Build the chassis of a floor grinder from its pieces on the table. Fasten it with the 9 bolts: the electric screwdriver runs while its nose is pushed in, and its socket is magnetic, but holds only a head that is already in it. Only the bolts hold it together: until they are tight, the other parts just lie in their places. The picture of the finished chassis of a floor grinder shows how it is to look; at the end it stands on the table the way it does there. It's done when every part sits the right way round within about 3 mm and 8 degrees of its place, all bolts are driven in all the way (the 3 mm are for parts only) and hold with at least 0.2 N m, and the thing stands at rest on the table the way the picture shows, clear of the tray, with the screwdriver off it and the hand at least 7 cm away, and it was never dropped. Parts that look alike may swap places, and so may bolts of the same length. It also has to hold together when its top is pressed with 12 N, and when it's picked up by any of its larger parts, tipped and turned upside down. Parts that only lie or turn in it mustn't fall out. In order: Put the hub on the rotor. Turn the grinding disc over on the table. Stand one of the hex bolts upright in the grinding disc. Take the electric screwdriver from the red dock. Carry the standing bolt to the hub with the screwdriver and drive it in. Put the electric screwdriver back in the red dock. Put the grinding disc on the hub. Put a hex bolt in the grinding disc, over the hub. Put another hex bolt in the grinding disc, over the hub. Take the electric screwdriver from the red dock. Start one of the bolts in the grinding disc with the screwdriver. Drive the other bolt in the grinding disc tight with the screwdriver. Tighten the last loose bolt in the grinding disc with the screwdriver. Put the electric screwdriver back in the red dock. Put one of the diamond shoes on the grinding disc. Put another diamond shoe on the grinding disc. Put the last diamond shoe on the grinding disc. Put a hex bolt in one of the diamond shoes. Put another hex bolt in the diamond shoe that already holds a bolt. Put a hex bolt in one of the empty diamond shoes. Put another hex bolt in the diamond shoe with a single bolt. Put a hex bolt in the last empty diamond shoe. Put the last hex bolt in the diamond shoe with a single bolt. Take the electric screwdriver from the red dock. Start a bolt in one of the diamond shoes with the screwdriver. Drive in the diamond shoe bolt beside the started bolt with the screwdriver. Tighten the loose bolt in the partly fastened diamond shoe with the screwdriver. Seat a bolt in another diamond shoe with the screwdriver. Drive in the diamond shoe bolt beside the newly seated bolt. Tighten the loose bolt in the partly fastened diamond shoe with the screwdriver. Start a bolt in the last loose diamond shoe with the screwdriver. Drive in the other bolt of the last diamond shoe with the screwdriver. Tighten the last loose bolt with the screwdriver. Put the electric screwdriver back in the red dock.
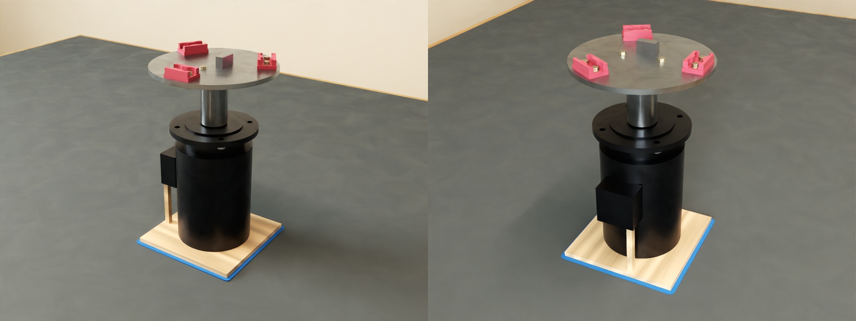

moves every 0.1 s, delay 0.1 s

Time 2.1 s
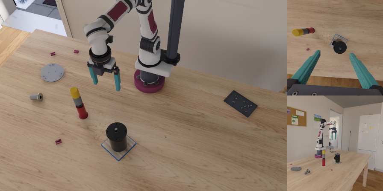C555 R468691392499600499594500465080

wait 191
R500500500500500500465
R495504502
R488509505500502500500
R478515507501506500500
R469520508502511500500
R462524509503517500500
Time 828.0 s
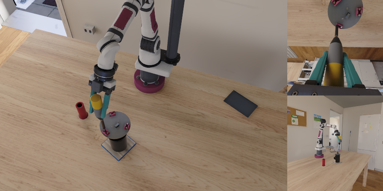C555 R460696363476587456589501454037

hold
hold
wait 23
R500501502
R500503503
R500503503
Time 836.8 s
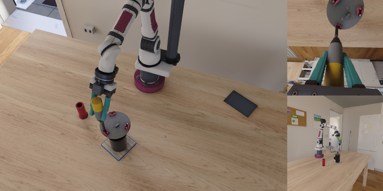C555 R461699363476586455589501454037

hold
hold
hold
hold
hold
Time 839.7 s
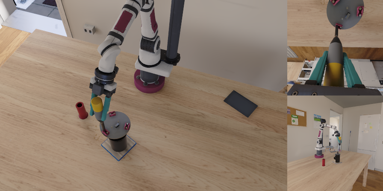C555 R461699363476586455589501454037

hold
hold
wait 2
R500499500
R500496500
R500493500
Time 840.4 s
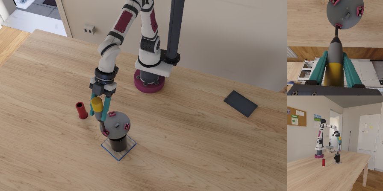C555 R461699363476586455589501454037

R500491500
R501493499
R502494497
R504496495
R505498494
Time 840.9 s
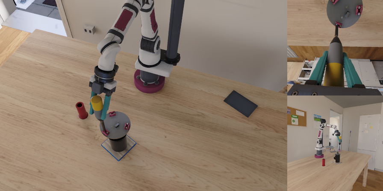C555 R461696362476586455589501454037

R505499494
R505499495
R503499497
hold
hold
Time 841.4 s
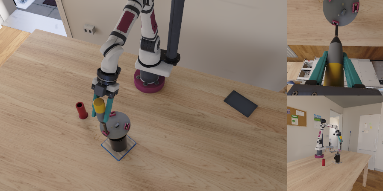C555 R463696359476586455589501454037

R500499500
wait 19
R501501502
R502503504
R502503503
R501503501
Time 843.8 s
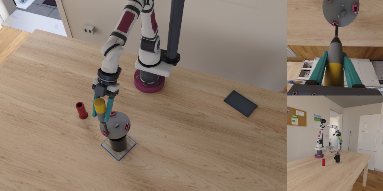C555 R464698360476586455589501454037

R500502500
R500501500
R499500500
R499500499
hold
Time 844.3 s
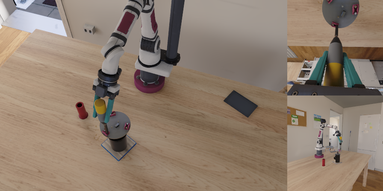C555 R464699360477586455589501454037

R499500499
R499501499
hold
R500502500
R500503500
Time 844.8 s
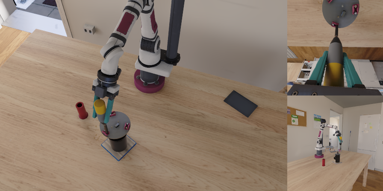C555 R464699360477587456589501454037

R500503499
R500503499
hold
hold
hold
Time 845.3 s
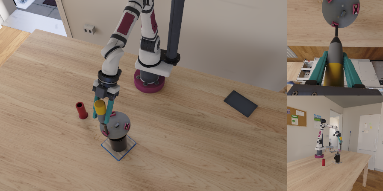C555 R464699360476586455589501454037

hold
R500501500
R500500500
hold
hold
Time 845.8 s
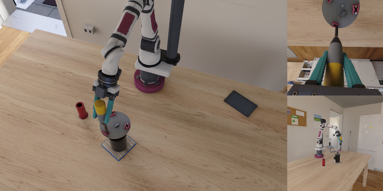C555 R464699360476586455589501454037

hold
hold
hold
hold
hold
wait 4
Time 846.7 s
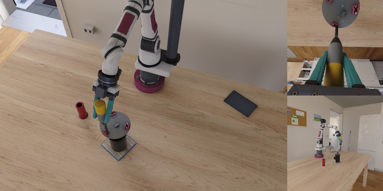C555 R464699360476586455589501454037

hold
hold
hold
hold
hold
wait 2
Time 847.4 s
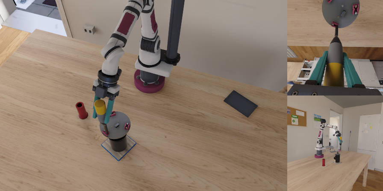C555 R464699360476586455589501454037

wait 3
R500502500
hold
R500502499
R500503499
hold
hold
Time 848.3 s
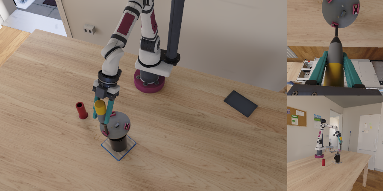C555 R464699360476586456589501454037

R500503500
hold
hold
hold
R500503500
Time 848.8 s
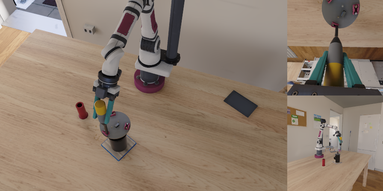C555 R464700360476586455589501454037

hold
R500503500
hold
R500503499
hold
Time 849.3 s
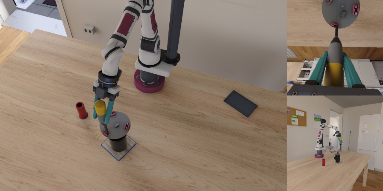C555 R464700360476586455589501454037

R500504500
hold
hold
hold
hold
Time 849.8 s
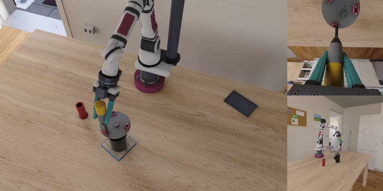C555 R464700360476586455589501454037

hold
hold
hold
hold
R500504499
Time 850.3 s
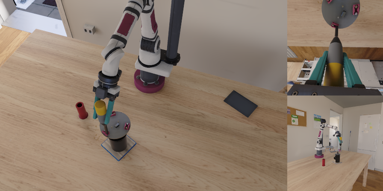C555 R464700360476586455589501454037

hold
hold
hold
hold
hold
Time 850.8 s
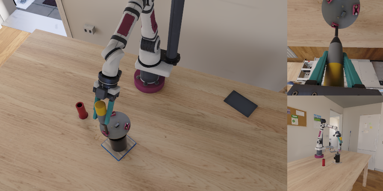C555 R464701360476586455589501454037

hold
R500503500
hold
hold
hold
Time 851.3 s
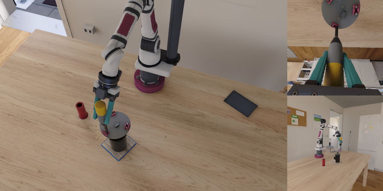C555 R464701360476586455589501454037

R500504500
hold
hold
hold
hold
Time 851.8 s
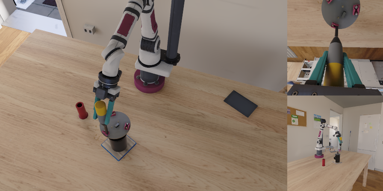C555 R464701360476586455589501454037

hold
hold
hold
R499502500
R500499499
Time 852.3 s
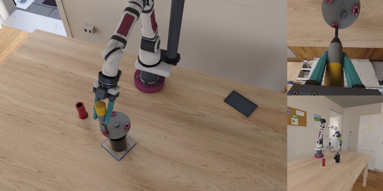C555 R464701360476586455589501454037

hold
R500502500
R500504500
hold
hold
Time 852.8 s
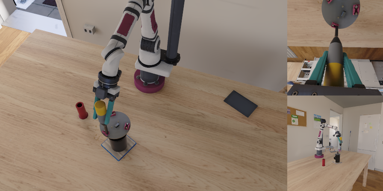C555 R464701360476586455589501455037

hold
R500503500
hold
hold
hold
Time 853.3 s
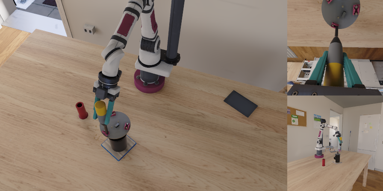C555 R464701360476586455589501454037

hold
hold
hold
hold
hold
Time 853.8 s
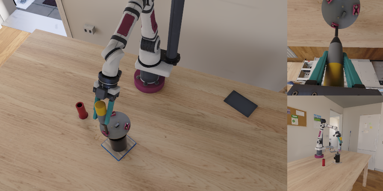C555 R464701360476586455589501454037

hold
hold
hold
hold
hold
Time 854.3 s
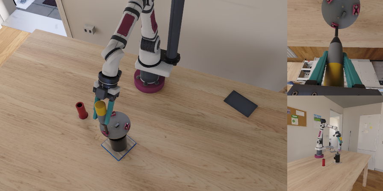C555 R464701360476586455589501454037

hold
hold
hold
hold
hold
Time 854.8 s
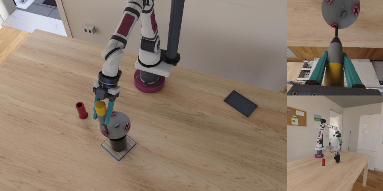C555 R464701360476586455589501454037

hold
hold
hold
hold
hold
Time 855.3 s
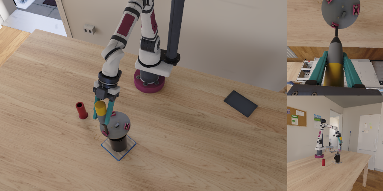C555 R464701360476586455589501454037

hold
hold
hold
hold
R500501500
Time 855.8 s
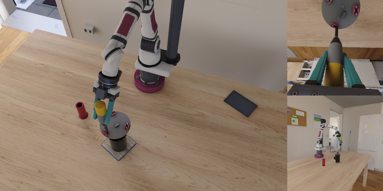C555 R464701360476586455589501454037

R500497500
R500494500
R500493500
R499490500
R498492502
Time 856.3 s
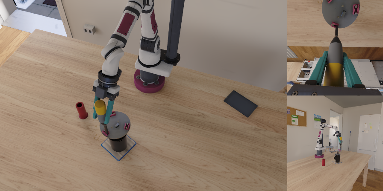C555 R464699360476586455589501454037

R496495504
R495497506
R494499506
R495500505
R497501503
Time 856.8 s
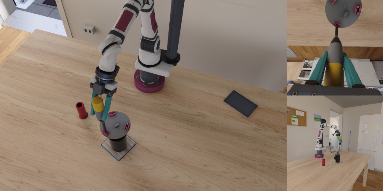C555 R461697362476586455589501454037

R499502501
R500502500
R500502500
R500501501
hold
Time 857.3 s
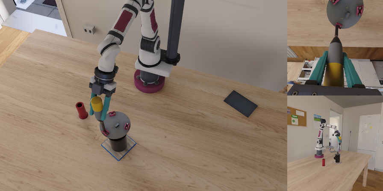C555 R461698363476586455589501454037

R501500500
hold
R500499500
hold
hold
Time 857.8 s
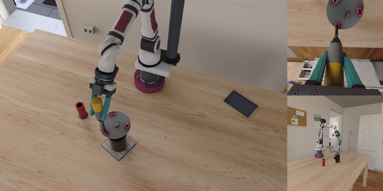C555 R461699363476586455589501454037

hold
hold
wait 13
R500500500
R500502500
R500504500
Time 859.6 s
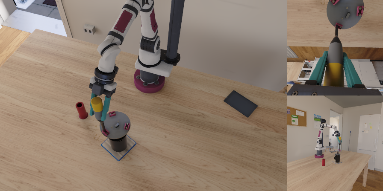C555 R461699363476586455589501454037

R500504500
R500504500
hold
R500503500
hold
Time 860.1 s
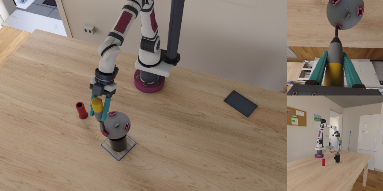C555 R461700363476586455589501454037

R500504500
hold
hold
hold
hold
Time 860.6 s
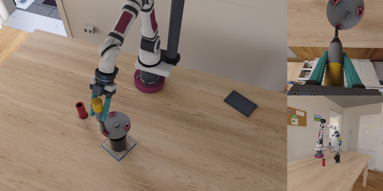C555 R461700363476586455589501454037

R500504500
hold
hold
hold
R500504500
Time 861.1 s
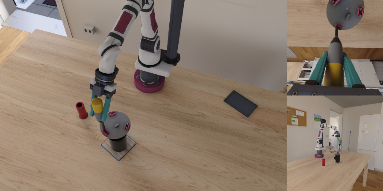C555 R461700363476586455589501454037

hold
hold
hold
R500504500
hold
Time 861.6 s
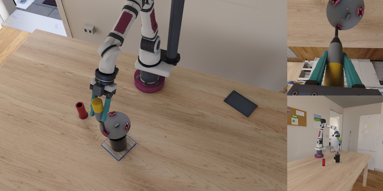C555 R461701363476586455589501454037

hold
hold
hold
R500504500
hold
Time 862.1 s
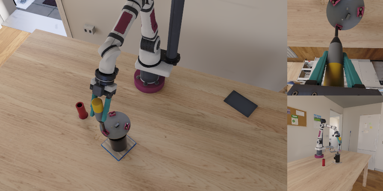C555 R461701363476586455589501454037

hold
hold
R500504499
hold
hold
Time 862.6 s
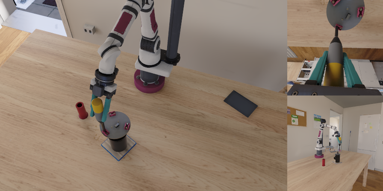C555 R461701363476586455589501454037

hold
hold
hold
R500504500
hold
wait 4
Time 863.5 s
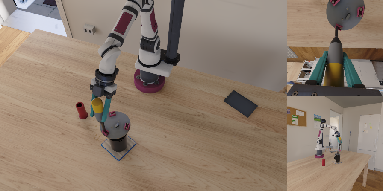C555 R461701363476586455589501454037

R500502500
R500500500
R500500500
R500502500
R500504500
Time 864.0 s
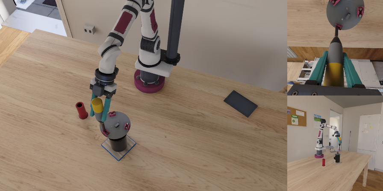C555 R461700363476586455589501454037

hold
hold
R500503500
hold
R500504500
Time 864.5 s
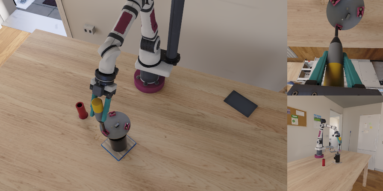C555 R461701363476586455589501454037

hold
R500503500
hold
hold
hold
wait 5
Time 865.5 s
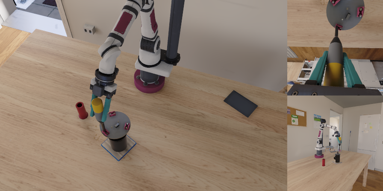C555 R461701363476586455589501454037

hold
hold
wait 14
R500502500
R500499500
R500494500
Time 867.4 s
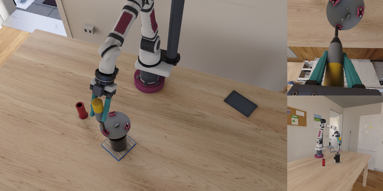C555 R461701363476586455589501454037

R500492500
R501489500
R504491500
R509493501
R516495501
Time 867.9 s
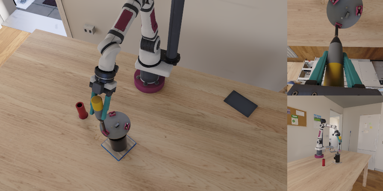C555 R462697363476586455589501454037

R523497502
R528499502
R530499502
R529499502
R526499502
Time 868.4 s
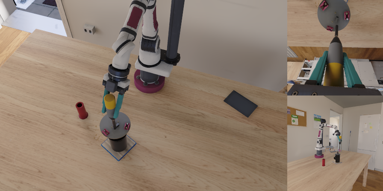C555 R475696364476586455589501454037

R520500502
R513500501
R507500501
hold
hold
